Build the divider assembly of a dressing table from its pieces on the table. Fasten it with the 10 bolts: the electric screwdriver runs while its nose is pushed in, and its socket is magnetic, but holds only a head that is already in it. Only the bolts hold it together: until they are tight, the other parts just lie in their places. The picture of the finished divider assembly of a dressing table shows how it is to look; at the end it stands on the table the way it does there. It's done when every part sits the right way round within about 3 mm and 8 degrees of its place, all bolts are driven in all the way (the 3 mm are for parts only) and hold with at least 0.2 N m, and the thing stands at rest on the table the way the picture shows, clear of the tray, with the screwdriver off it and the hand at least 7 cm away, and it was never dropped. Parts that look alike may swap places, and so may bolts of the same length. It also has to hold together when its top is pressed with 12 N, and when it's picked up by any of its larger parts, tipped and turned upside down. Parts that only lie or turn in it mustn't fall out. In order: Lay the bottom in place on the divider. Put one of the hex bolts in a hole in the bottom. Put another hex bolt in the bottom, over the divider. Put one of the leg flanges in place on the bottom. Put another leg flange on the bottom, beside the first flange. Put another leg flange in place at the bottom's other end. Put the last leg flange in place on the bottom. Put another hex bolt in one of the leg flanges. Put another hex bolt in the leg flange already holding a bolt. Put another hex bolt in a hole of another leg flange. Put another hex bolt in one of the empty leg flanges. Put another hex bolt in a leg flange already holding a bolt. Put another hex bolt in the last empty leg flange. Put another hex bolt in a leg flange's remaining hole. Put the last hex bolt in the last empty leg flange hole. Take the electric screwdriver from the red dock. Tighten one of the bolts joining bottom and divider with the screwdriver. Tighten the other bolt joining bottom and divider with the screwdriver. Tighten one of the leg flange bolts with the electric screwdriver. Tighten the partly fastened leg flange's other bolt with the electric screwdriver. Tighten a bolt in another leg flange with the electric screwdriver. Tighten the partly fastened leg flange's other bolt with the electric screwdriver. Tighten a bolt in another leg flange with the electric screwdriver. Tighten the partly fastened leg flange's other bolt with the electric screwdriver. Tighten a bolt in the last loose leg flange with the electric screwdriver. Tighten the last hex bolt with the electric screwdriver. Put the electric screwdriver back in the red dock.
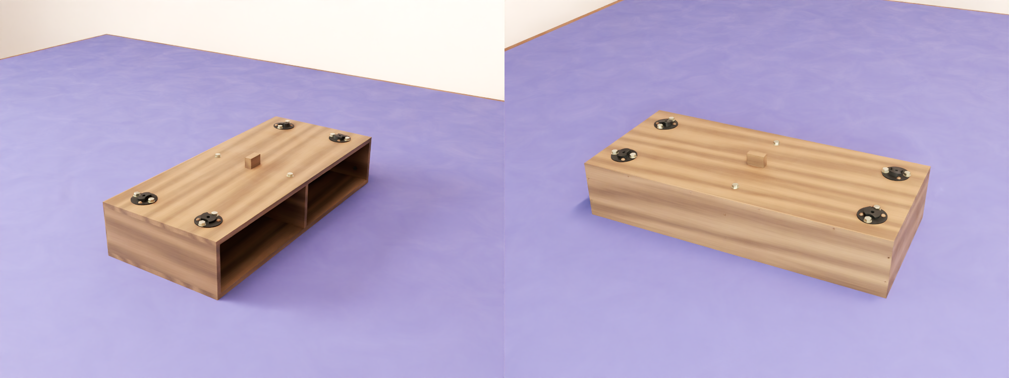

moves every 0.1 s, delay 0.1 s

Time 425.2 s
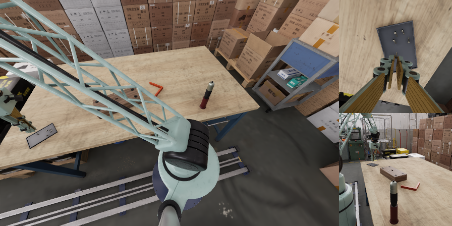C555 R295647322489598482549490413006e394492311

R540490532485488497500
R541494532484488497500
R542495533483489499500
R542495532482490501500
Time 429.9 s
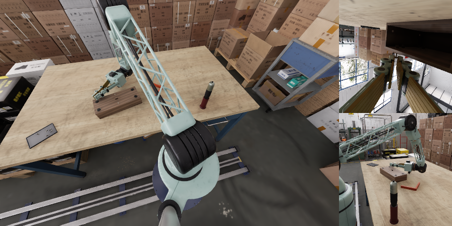C555 R372644382457501410590498457006e437539411

R499502500
hold
R500502501
hold
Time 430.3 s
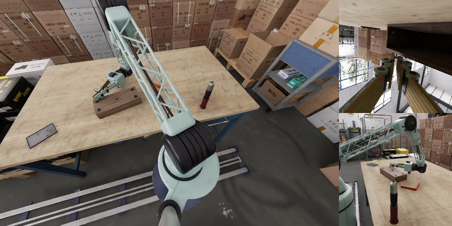C555 R372644382457501410590498457006e436540411

R501502500
hold
R500503500
R500500500
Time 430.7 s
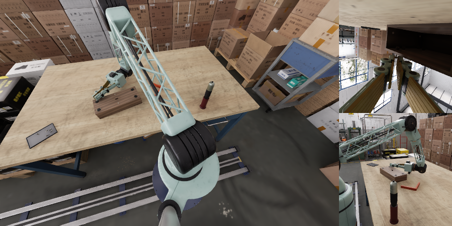C555 R372645383457501410590498457006e436540411

hold
hold
hold
hold
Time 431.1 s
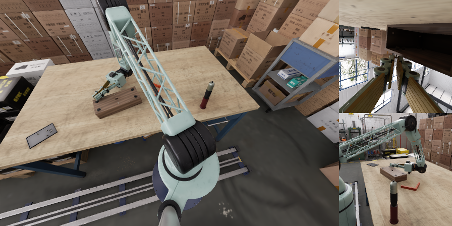C555 R372645382457501410590498457006e436540411

hold
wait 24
R500501500
hold
hold
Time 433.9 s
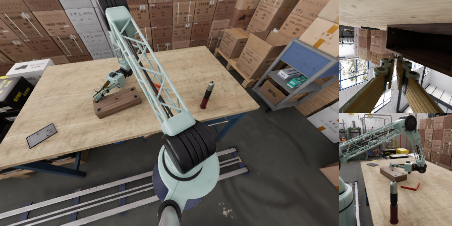C555 R372645383457501410590498457006e436540411

R499500500
R499501499
hold
R500502500
